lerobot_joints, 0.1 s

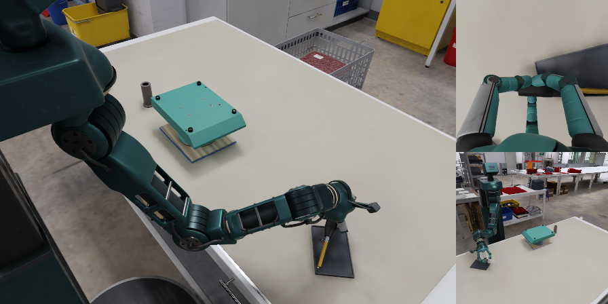R joints 42 25 99 39 -67 144, 557 -284 66, 46 -3 -89, -89 3 -46, 16, tips 0 -8 143, 6 4 144, -29 16 153. Torso joints 546. Base. Camera -33 -556 813, 46 59 -67, 79 -61 1
{"j1.pos": 41.8, "j2.pos": 24.5, "j3.pos": 98.6, "j4.pos": 39.4, "j5.pos": -66.9, "j6.pos": 144.2, "grip.pos": 10, "thumb_x.pos": 0.0, "thumb_y.pos": -8.1, "thumb_z.pos": 143.3, "index_x.pos": 6.2, "index_y.pos": 3.6, "index_z.pos": 143.9, "middle_x.pos": -28.5, "middle_y.pos": 16.5, "middle_z.pos": 152.8, "t1.pos": 545.9, "forward.pos": 0.0, "left.pos": 0.0, "turn_left.pos": 0.0}

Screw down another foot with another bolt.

{"j1.pos": 42.0, "j2.pos": 24.5, "j3.pos": 98.9, "j4.pos": 39.5, "j5.pos": -67.2, "j6.pos": 144.2, "grip.pos": 1, "thumb_x.pos": 0.0, "thumb_y.pos": -4.0, "thumb_z.pos": 141.2, "index_x.pos": -6.6, "index_y.pos": -3.3, "index_z.pos": 134.1, "middle_x.pos": 10.2, "middle_y.pos": -5.4, "middle_z.pos": 128.8, "t1.pos": 546.0, "forward.pos": 0.0, "left.pos": 0.0, "turn_left.pos": 0.0}
